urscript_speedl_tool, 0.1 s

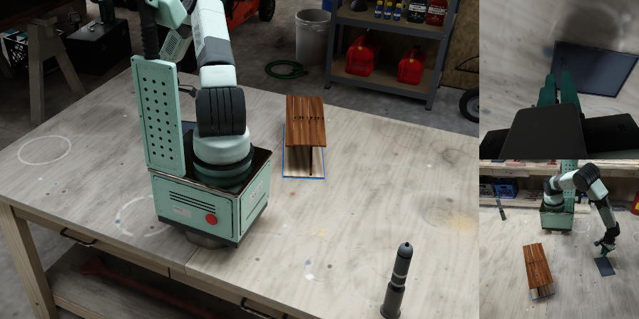R -247 937 1516, 0 100 0, -16 0 99, 10. Camera 1003, -1 58 81, 100 1 0

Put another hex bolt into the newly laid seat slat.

speedl(in_tool([0.073, 0.019, 0.075, 0.00, -0.09, -0.42]), a=5)
rq_move(228)
